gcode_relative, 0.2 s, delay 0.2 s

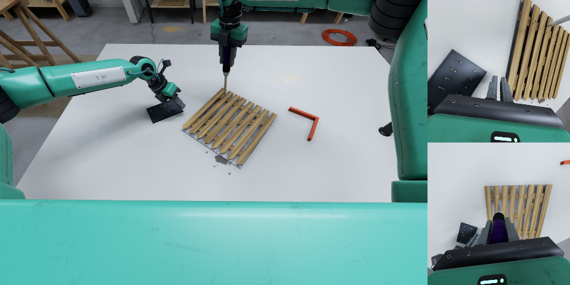R 703 -42 225, -1 0 -100, -46 -89 1, 29. L 637 146 63, 4 -47 -88, -53 -76 38, 7. Base. Camera 125 2 600, 52 0 -86, 1 -100 0

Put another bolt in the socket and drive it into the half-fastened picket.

T1 G91 G1 X3.7 Y0.6 Z-5.8 A-0.1 B0.2 C-1.9 S0.0
T2 G91 G1 X5.9 Y17.5 Z-4.8 A6.6 B3.2 C12.7 S8.7
